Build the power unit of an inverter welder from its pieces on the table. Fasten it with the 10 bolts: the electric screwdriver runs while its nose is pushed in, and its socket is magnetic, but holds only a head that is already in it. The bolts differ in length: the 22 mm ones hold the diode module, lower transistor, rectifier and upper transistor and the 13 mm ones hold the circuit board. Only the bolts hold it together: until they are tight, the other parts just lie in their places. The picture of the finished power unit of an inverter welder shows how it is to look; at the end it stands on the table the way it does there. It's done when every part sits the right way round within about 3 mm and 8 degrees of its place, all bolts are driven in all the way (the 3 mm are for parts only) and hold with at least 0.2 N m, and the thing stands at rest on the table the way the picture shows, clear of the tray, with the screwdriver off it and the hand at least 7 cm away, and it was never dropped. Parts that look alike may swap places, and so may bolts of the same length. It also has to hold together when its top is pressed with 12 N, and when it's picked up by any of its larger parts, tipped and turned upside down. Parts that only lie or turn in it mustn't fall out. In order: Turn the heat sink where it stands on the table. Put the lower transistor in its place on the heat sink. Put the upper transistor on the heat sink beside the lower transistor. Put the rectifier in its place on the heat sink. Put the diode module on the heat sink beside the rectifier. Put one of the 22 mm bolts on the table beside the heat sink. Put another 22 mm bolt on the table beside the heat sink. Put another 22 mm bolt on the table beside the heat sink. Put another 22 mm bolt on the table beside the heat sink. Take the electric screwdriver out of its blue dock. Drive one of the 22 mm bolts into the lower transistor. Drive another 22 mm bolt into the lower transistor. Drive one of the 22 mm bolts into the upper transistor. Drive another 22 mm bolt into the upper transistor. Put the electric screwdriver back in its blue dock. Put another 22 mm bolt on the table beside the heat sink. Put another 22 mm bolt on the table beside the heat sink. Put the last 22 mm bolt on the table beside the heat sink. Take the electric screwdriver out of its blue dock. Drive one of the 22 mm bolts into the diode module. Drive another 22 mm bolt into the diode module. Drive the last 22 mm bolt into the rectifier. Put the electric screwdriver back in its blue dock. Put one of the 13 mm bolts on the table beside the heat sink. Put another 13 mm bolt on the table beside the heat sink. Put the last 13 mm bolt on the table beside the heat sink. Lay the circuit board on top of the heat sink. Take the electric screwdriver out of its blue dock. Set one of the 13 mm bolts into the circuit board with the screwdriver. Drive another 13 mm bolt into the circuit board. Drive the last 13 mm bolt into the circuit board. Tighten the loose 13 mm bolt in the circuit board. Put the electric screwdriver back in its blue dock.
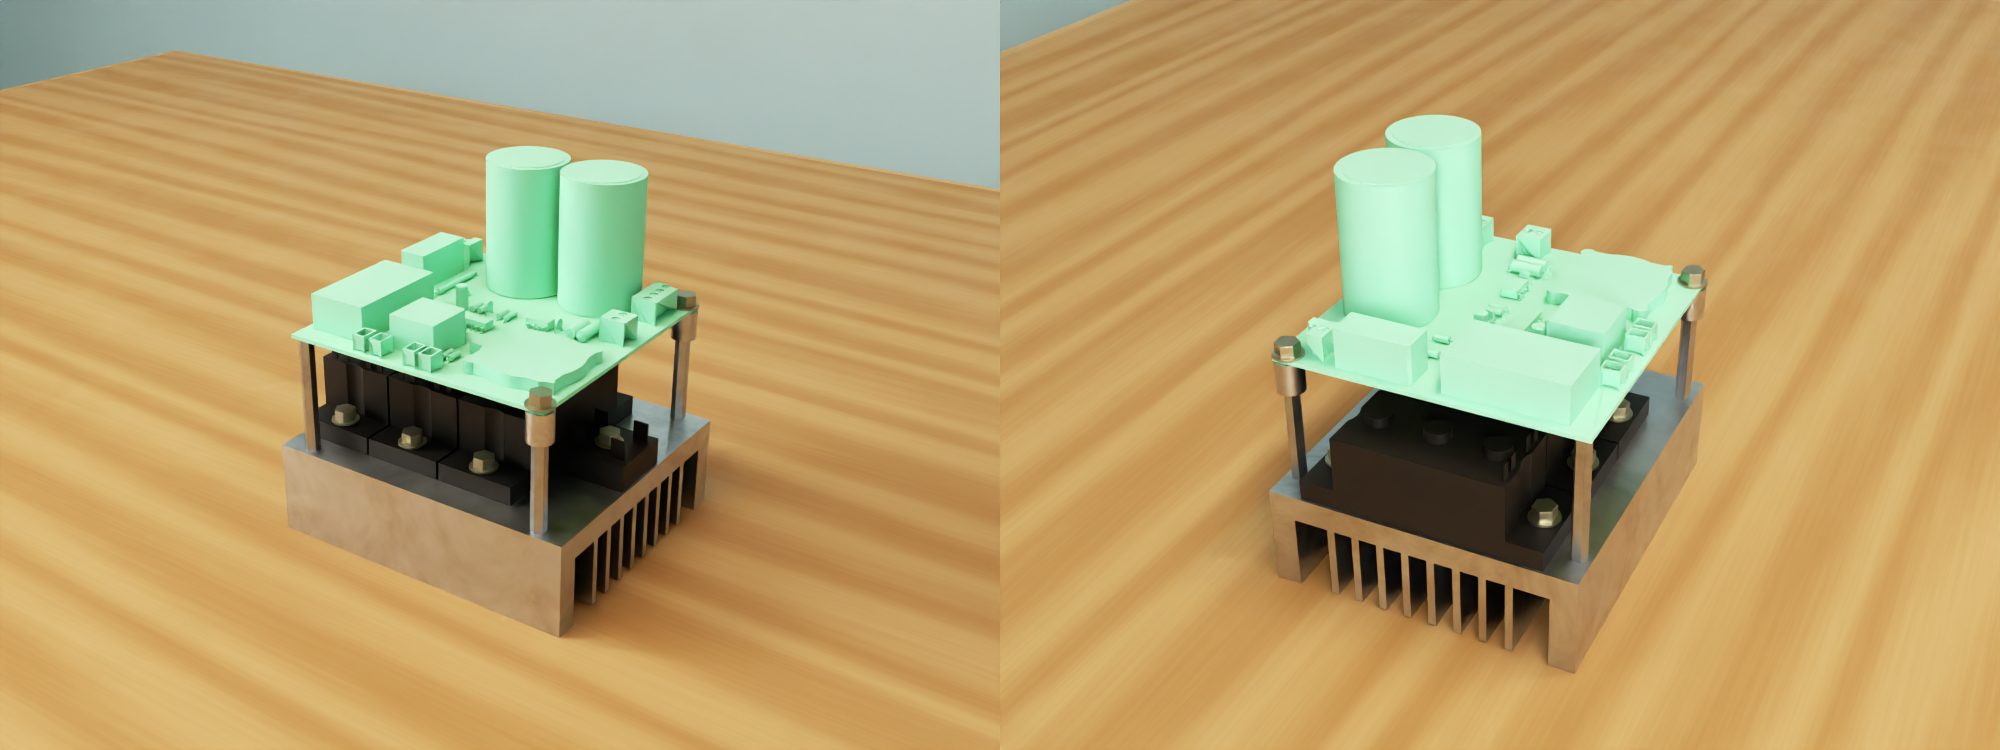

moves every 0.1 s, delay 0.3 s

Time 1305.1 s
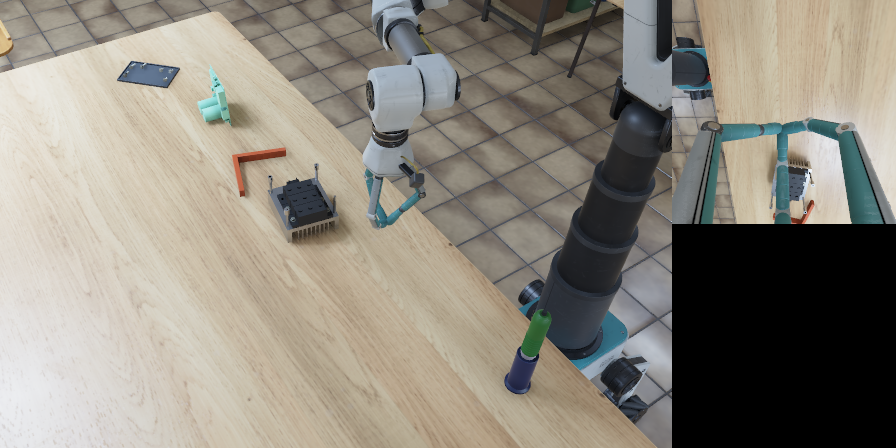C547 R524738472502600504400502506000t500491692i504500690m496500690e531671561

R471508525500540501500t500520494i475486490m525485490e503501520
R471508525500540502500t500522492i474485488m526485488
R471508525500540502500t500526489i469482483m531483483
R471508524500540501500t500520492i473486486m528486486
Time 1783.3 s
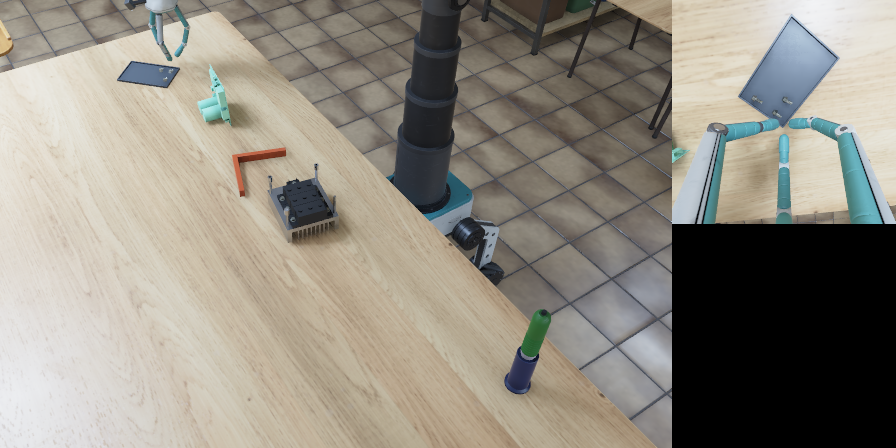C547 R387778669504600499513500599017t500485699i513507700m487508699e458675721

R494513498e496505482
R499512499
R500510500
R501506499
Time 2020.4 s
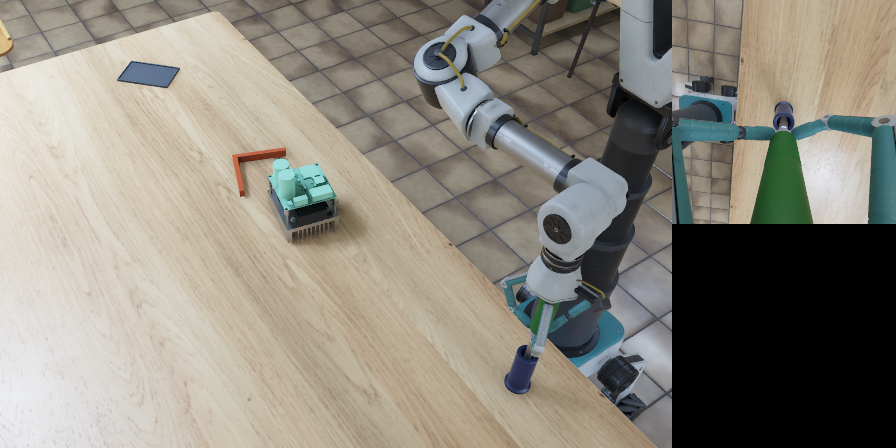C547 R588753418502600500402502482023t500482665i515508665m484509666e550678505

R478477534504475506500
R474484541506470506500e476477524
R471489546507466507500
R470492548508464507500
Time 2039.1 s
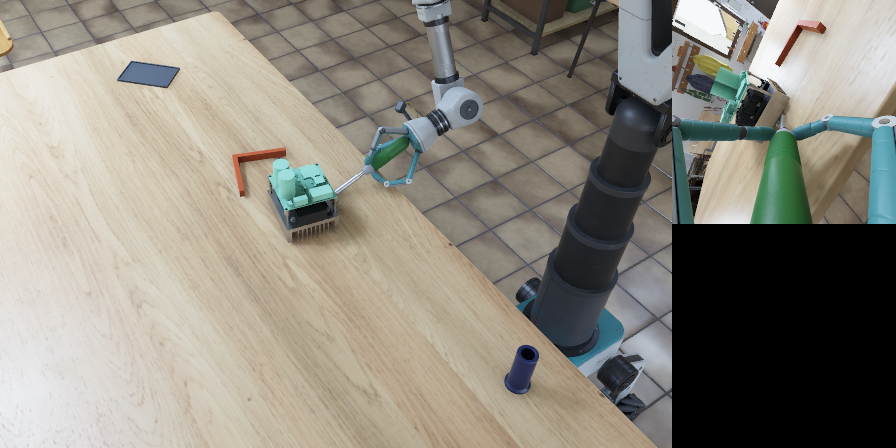C547 R515779551418537456535593513023t500483665i514509665m484510666e555673618

Rm524491488
hold
hold
hold
hold
hold
hold
hold
Rt500511494
hold
Ri474491480
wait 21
Ri474490479
hold
hold
hold
hold
hold
hold
hold
hold
hold
hold
hold
hold
hold
hold
hold
hold
hold
hold
Rm525492488
hold
hold
Ri474491480
hold
hold
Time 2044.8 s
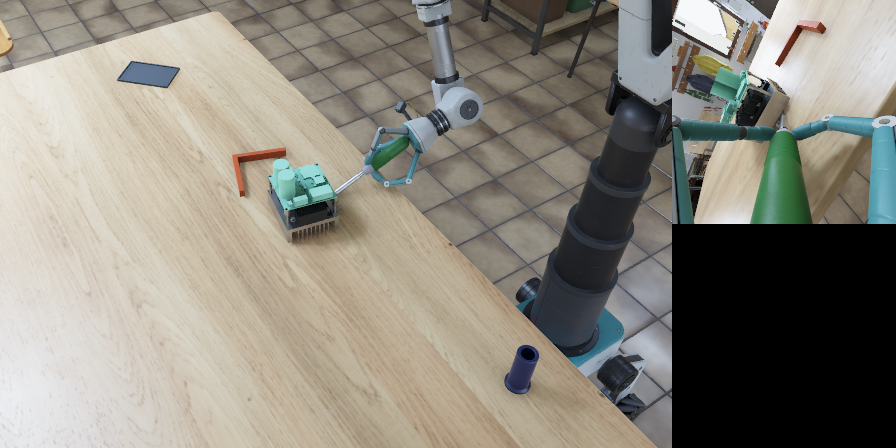C547 R515779551418537456535593513023t500483665i514509665m484510666e555673618

hold
hold
hold
hold
Ri474491479
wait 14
Rt500510494
hold
hold
hold
hold
hold
hold
hold
hold
hold
hold
R501498499
R500498499
R498498498
R497498497
R497498497
R497498497
R498498497
R497498497
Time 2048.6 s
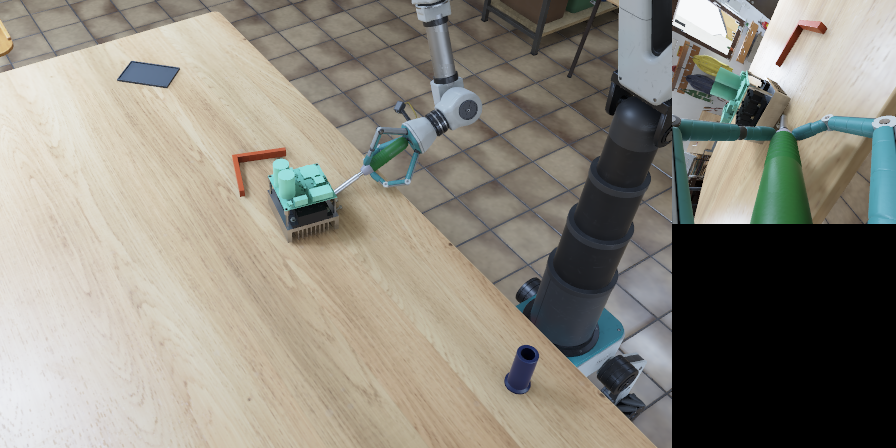C547 R514779551418537456535593513023t500483665i514509665m484510666e555673618

R497498497
R497498498
R498499498
R498499498
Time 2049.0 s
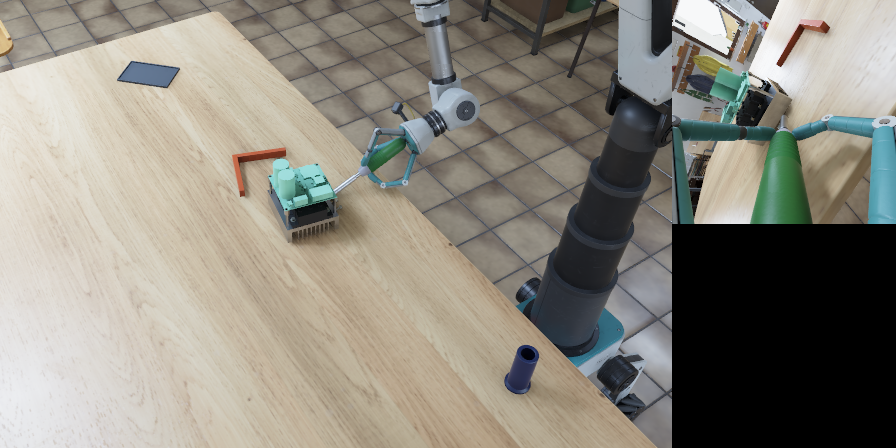C547 R512779550418537456535593513023t500483665i514509665m484510666e555673617

R499499498
R500499498
R500499499
hold
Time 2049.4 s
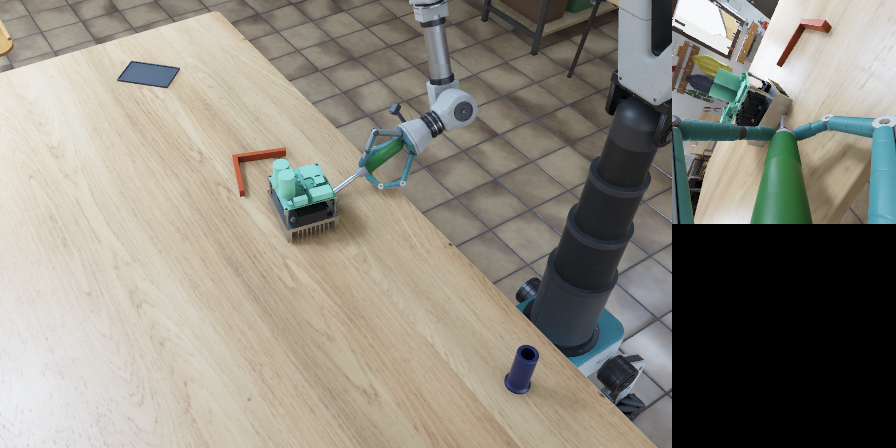C547 R511779549418537456535593513023t500483665i514509665m484510666e555673617

R500499499
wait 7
R500499498
R499500498
R498500498
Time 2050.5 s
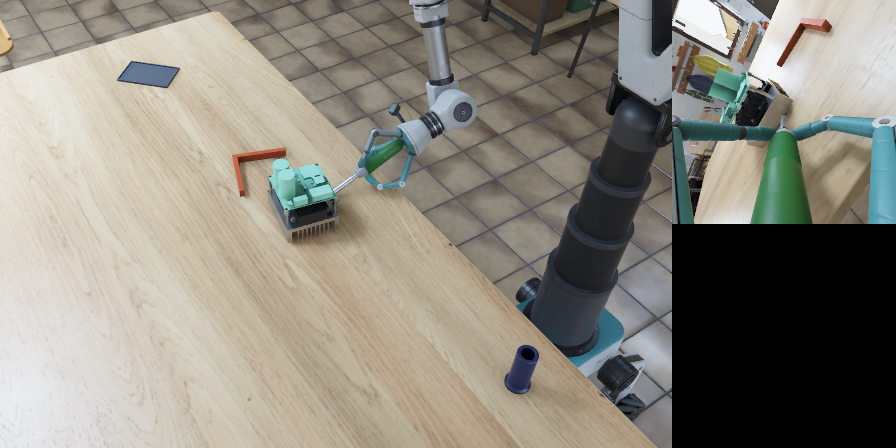C547 R511779549418537456535593513023t500483665i514509665m484510666e555673617

R497501497
R497501497
R497501497
hold
R497500498
hold
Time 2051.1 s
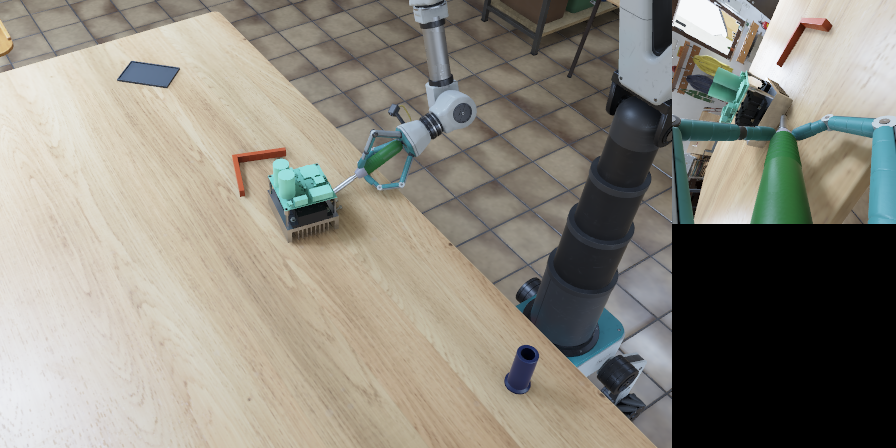C547 R510780549418537456535593513022t500483665i514509665m484510666e555674617

hold
R499499498
hold
hold
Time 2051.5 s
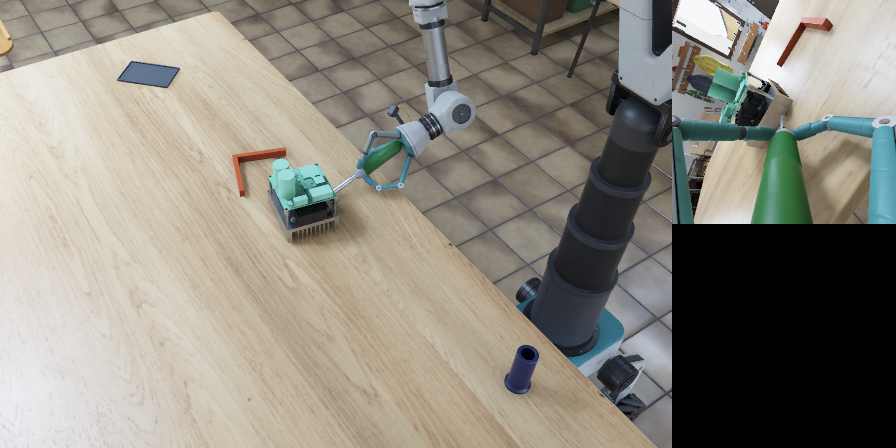C547 R510780548418537455535593513022t500483665i514509665m484510666e554674616

R499499498
hold
hold
hold
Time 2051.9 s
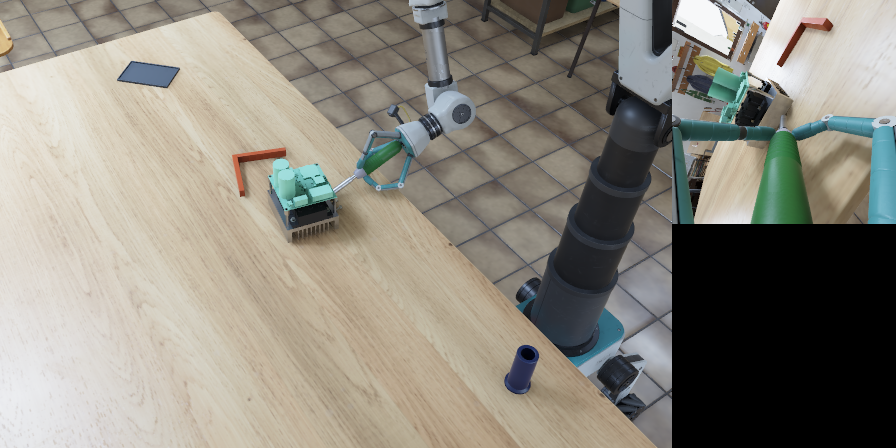C547 R510780548418537456535593513022t500483665i514509665m484510666e554674616

hold
hold
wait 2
R499498499
hold
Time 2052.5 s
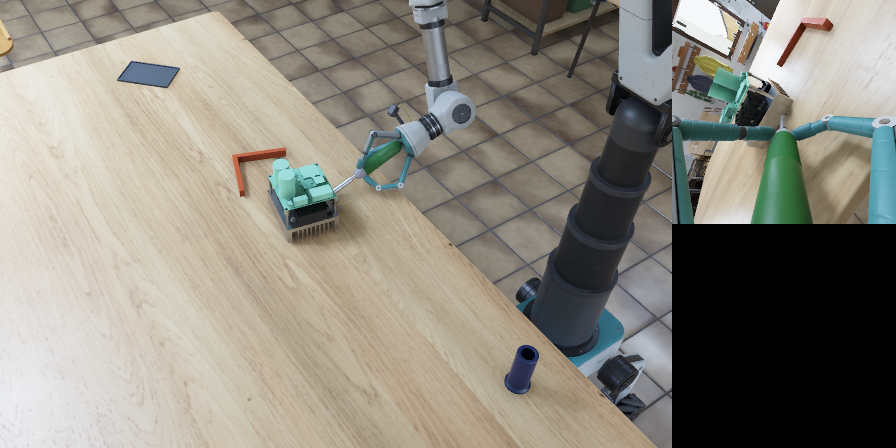C547 R510780548418537456535593513022t500483665i514509665m484510666e554674616

R501496500
R504495501
R509492504
R516490506500501500500i474492479
R523490507500504500500
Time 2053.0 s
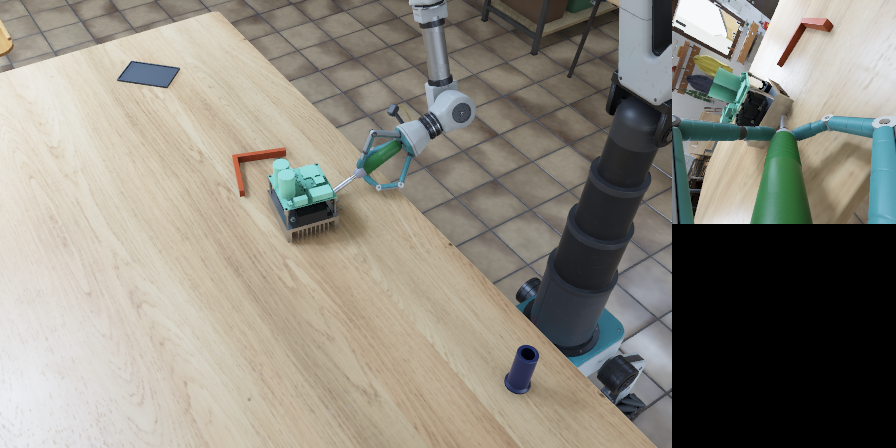C547 R510779548418537456535593513023t500483665i514509665m484510666e554673617

R528492507500507500500
R529495505501509500500i474491479
R527497504501509500500
R519497502
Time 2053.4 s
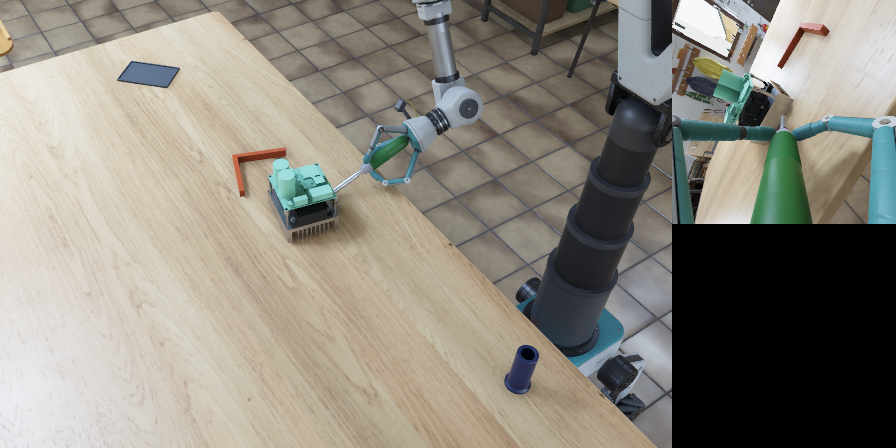C547 R515777551417537458536593512023t500483665i514510665m484510666e555672618

R511498501500504500500
hold
hold
hold
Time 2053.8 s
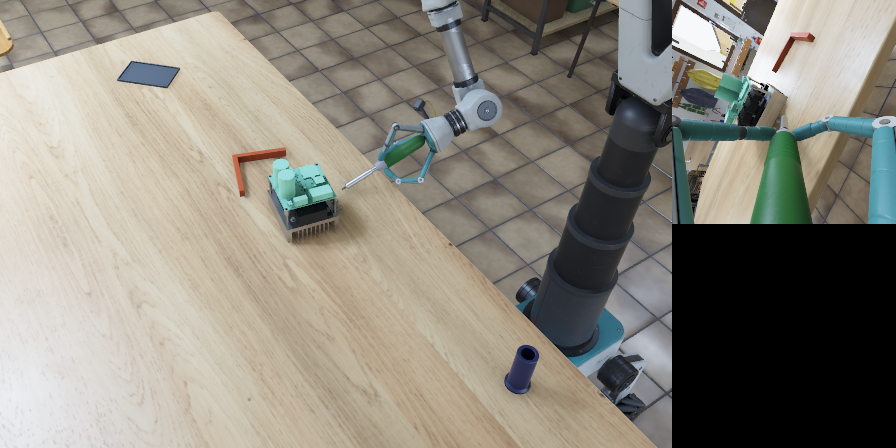C547 R522776552414537465536593509023t500483665i514510665m484510666e558676618

hold
hold
hold
hold
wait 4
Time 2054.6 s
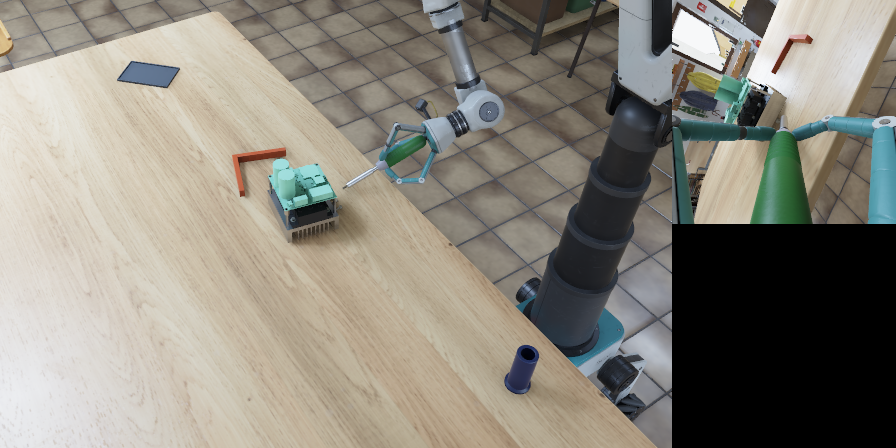C547 R522776553413537466536593509023t500483665i514510665m484510666e558677618

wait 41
Ri474490479
hold
hold
hold
hold
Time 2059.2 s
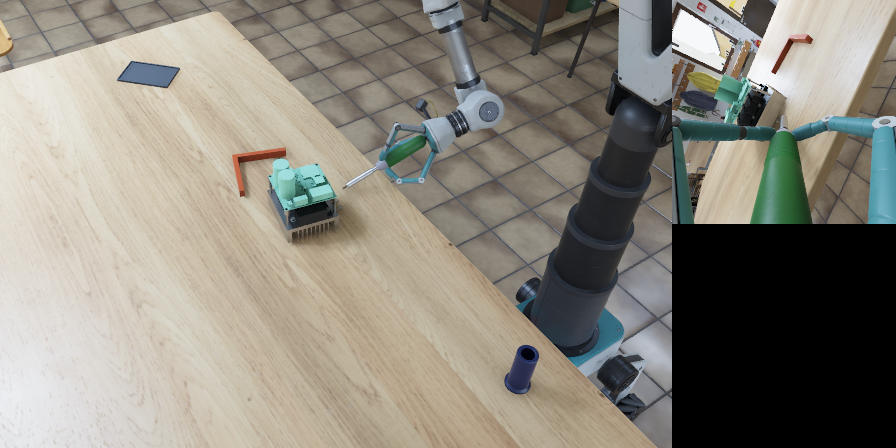C547 R522776553413537466536593509023t500483665i514510665m484510666e558677618

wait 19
Ri475490479
hold
hold
hold
hold
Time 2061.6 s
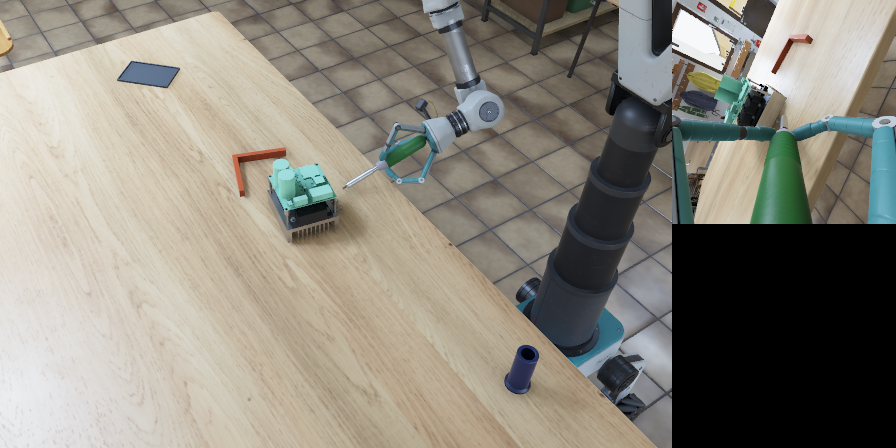C547 R522776553413537466536593509023t500483665i514509665m484510666e558677618

hold
hold
hold
hold
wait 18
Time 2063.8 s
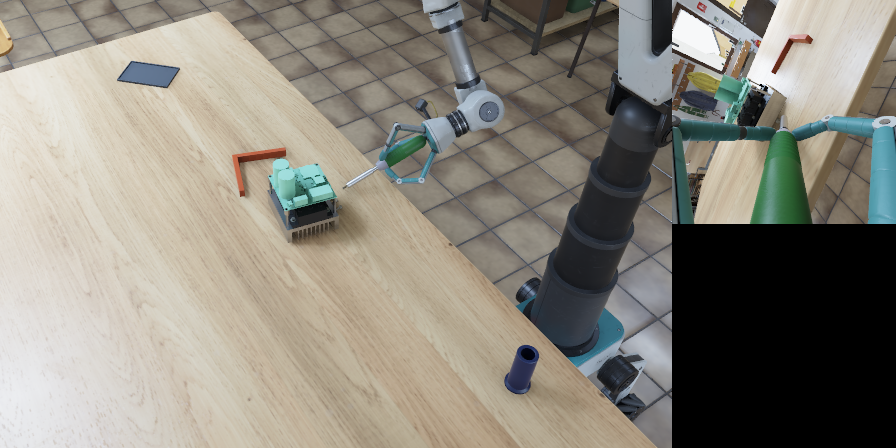C547 R522776553413537466536593509023t500483665i514509665m484510666e558677618

hold
hold
hold
hold
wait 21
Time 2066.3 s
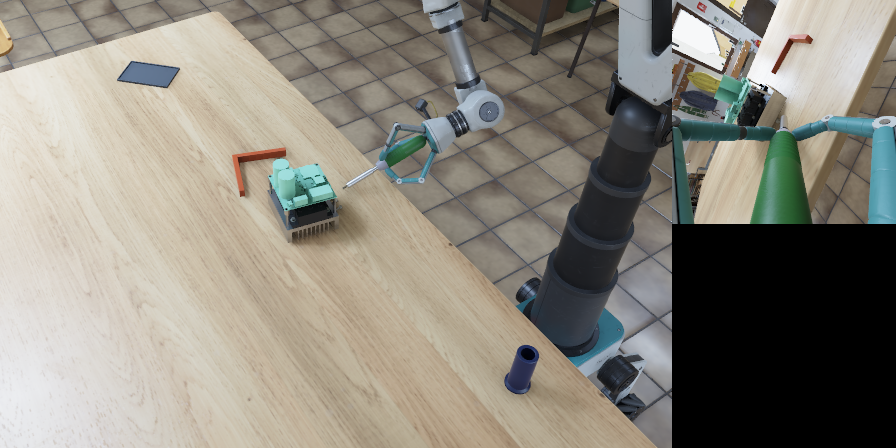C547 R522776553413537466536593509023t500483665i514509665m484510666e558677618

hold
hold
hold
hold
hold
hold
hold
hold
hold
hold
Rm524491487
hold
Ri474490479
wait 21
R501496499500500499500
R500492499500500498500
R498485497502501495500
R495476494504503492500
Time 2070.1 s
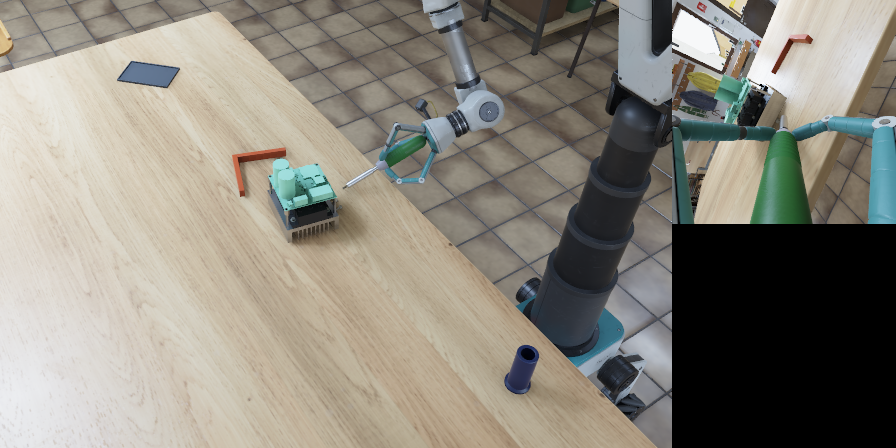C547 R522776553413537466536593509023t500483665i514510665m484510666e558677618

R491465489507506489500e494465515
R486454483510509486500
R483446478514511483500
R481442473517514481500
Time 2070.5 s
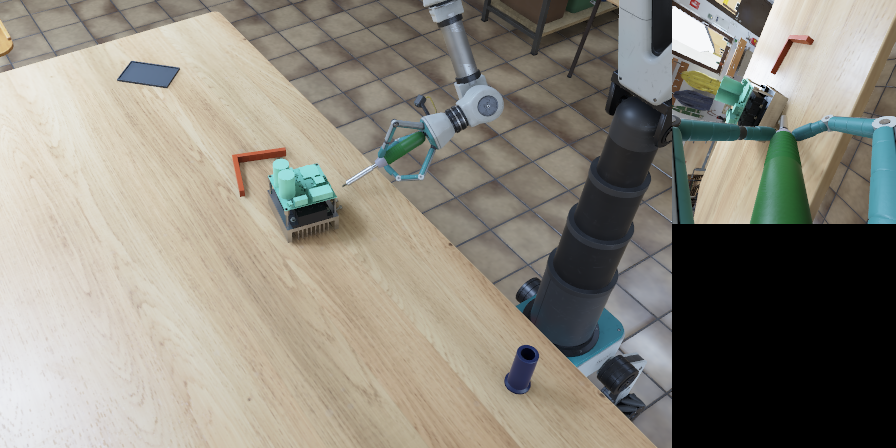C547 R522773552415542468541591510023t500483665i514510665m484510666e557672620

R480441470519515481500
R481442468521516481500
R481445469521515481500e464497459
R480449473519515481500i475490480
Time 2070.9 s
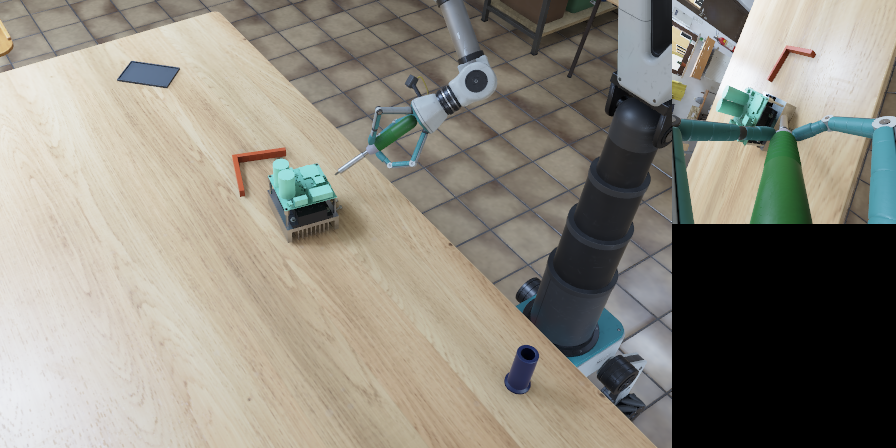C547 R515759548421559486558580516022t500483665i514510665m484510666e555661624

R478454480513514481500
R476461489506514480500
R473469499497513479500t500511494
R471477509489513477500
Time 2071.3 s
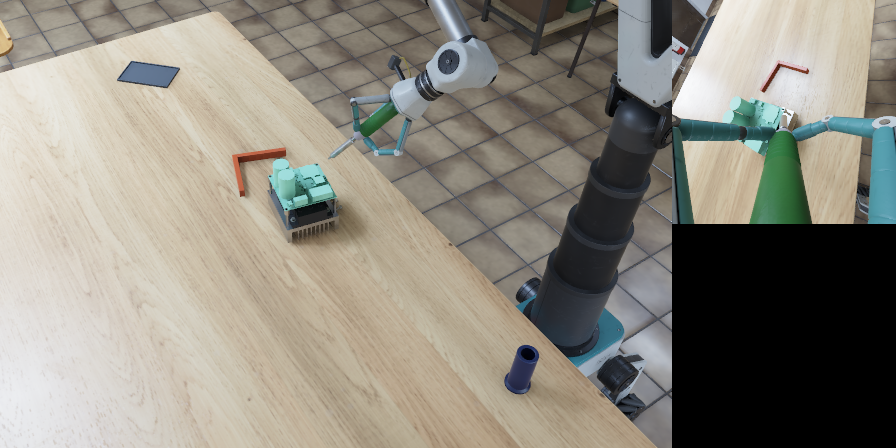C547 R509743540436576514577561520022t500483665i514510665m484510666e544660612

R469483515484513476500
R467486517481514476500
R469488516482513477500i475489480
R473490513484512480500
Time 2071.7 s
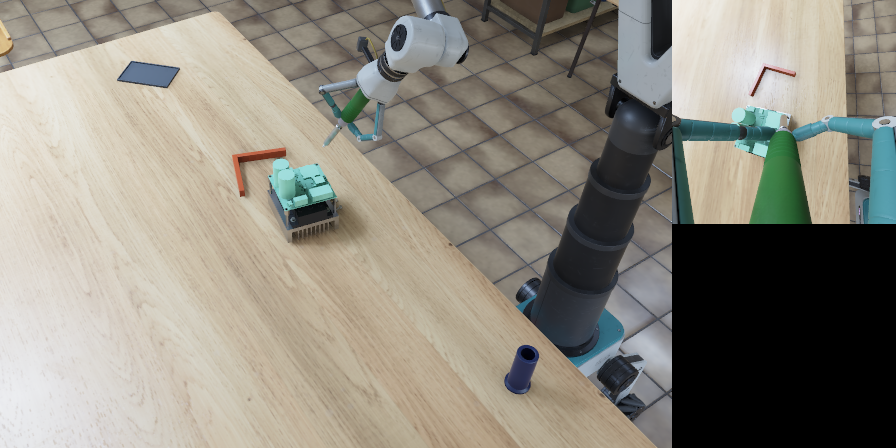C547 R501734540459588523591540508022t500483665i514510665m484510666e540652610

R480491509488509484500
R487493505492506489500
R494494502495503494500
R498496501
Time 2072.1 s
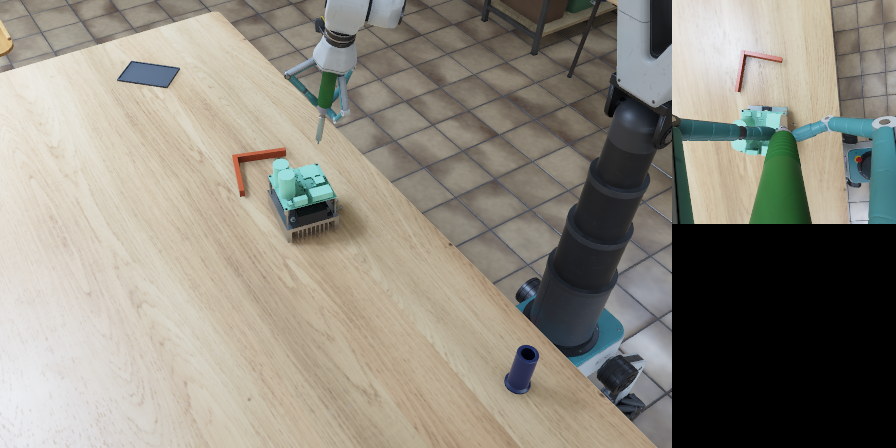C547 R493732545487599508598514488022t500483665i514510665m485510666e544645617

hold
hold
hold
hold
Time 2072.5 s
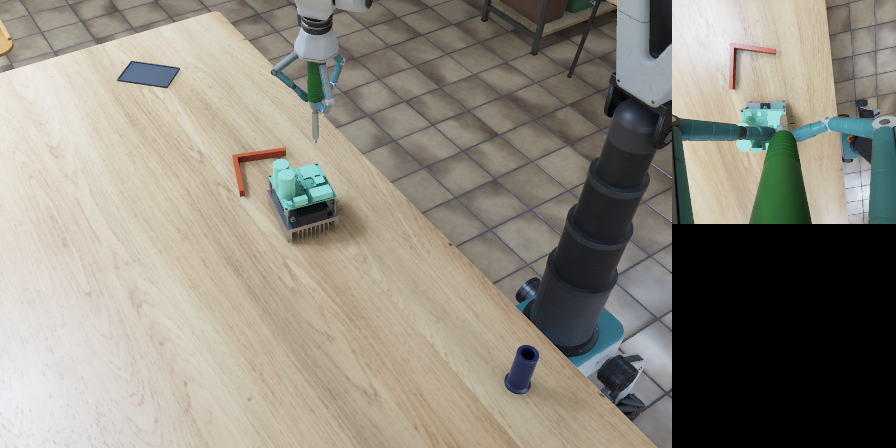C547 R490731546497600501598503482022t500483665i514510665m485510666e545644617

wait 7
Rt500512493i476489481
hold
hold
hold
hold
hold
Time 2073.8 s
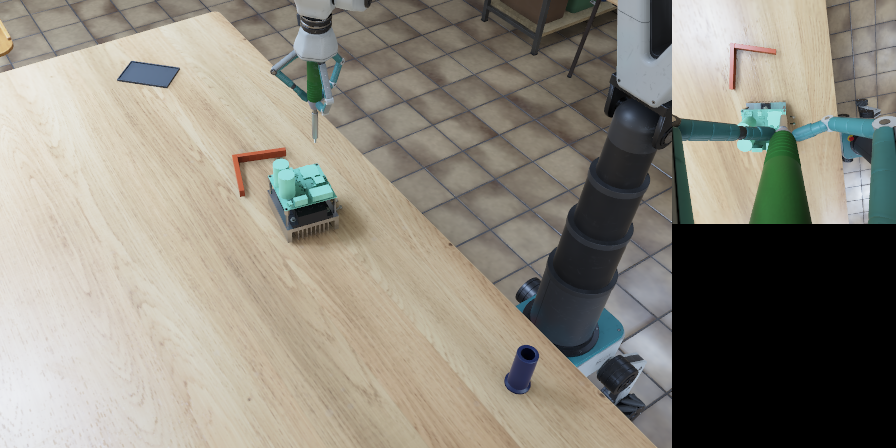C547 R490731546497600501598503481022t500483665i514510665m485510666e545644617

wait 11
Ri476489482
Rm523491487
hold
hold
hold
hold
hold
hold
hold
hold
Rt500513492
hold
hold
Ri477489482
hold
hold
hold
hold
hold
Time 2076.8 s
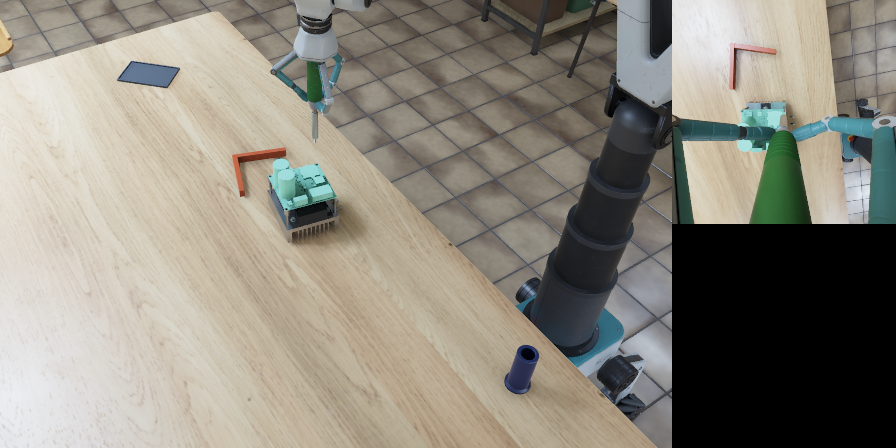C547 R490731546497600501598503482022t500483665i514510665m485510666e545644617

hold
hold
Ri477489483
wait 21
Ri478489484
hold
Rm522490487
Rt500514491
hold
hold
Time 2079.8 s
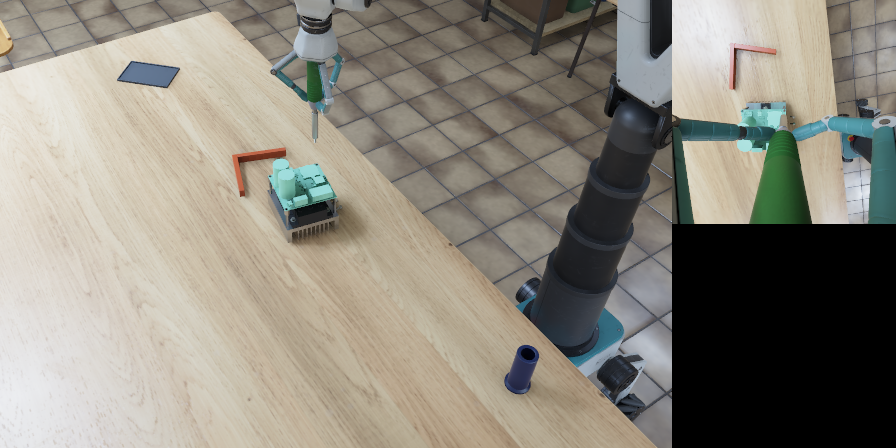C547 R490731546497600501598503482022t500483665i514509665m485510666e545644617

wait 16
Ri478489485
R502499499
R503503499
R503510499500501500500
R504520499
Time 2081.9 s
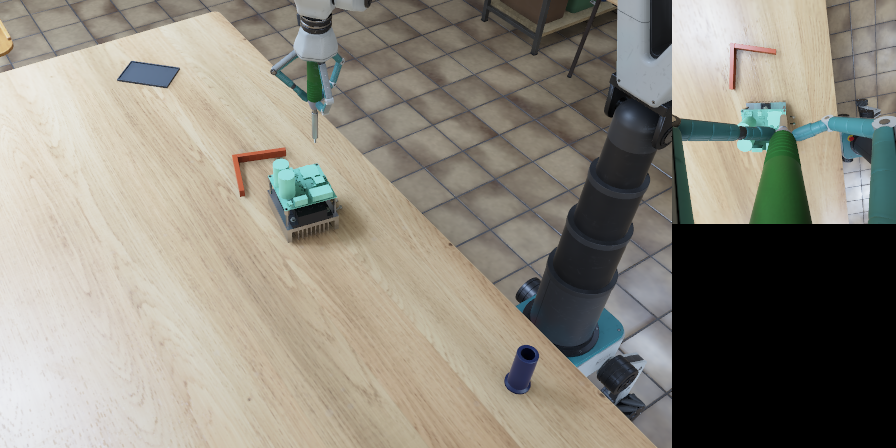C547 R490731546497600501598503482022t500483665i514509665m485510666e545644617

R504527498
R504529498499500501500
R504525498e500504498
R503517499
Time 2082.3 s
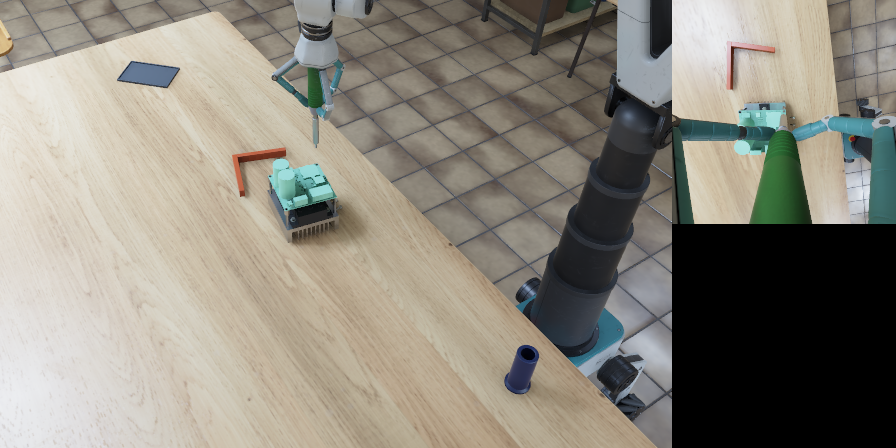C547 R490736546497600501598503481022t500483665i514509665m485510666e544645617

R502509500
R502505500
hold
hold
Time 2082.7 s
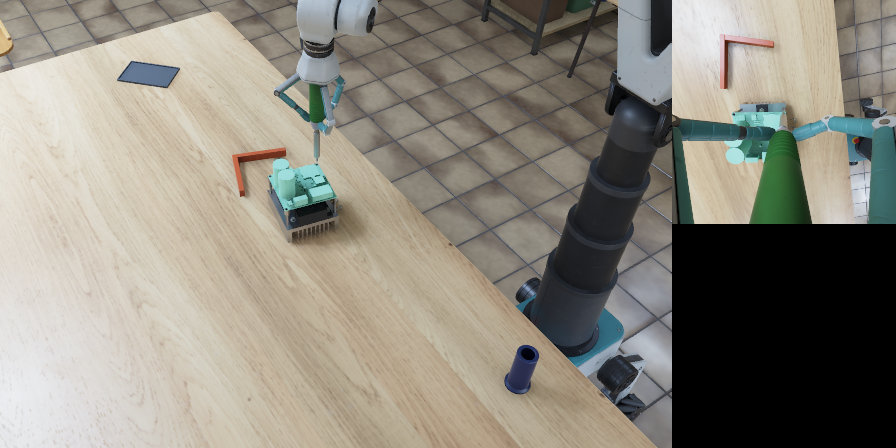C547 R491744545497600500598503481022t500483665i514509665m485510666e544647616

hold
R502497500
Rm522489487
hold
hold
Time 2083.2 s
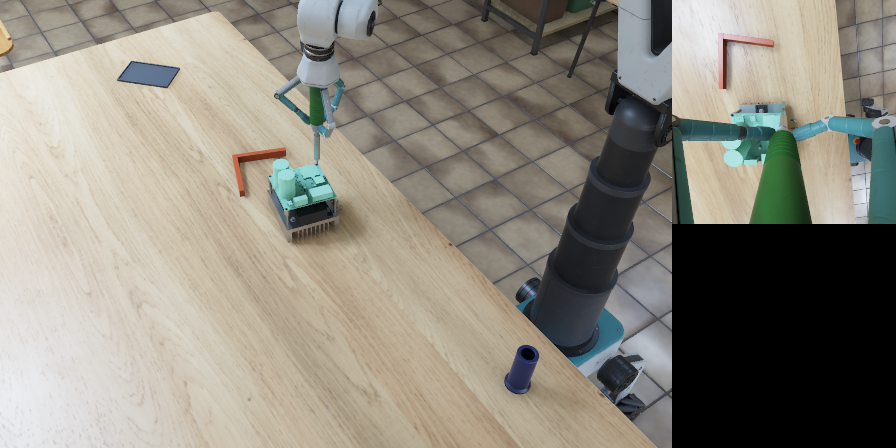C547 R491745545497600500598503481022t500483665i514509665m485510666e544647616

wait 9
Ri479488486
hold
hold
Rm521489487
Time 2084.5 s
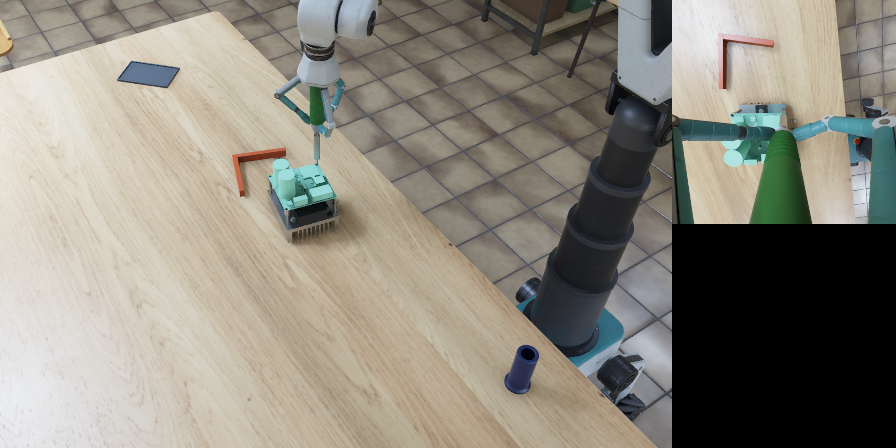C547 R491745545497600500598503481022t500483665i514509665m485510666e544647616

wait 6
Ri479489486
hold
hold
hold
Rt500515490
hold
hold
Rm521488486
hold
hold
hold
